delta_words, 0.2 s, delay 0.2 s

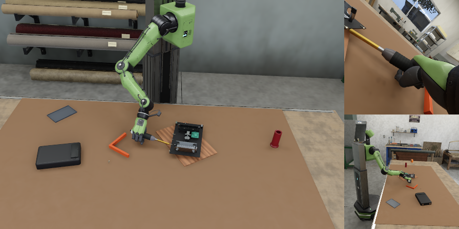R -132 1194 1311, -16 96 -21, -18 -23 -96, 0, tips 35 64 103, 20 37 68, 5 37 68, -9 34 61. Base. Camera 1953, 3 60 80, 100 -4 0

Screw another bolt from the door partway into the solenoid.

R right 4 up 1 away 2 tipright 1t499501500i501507489m500508489r499510493 B500500500
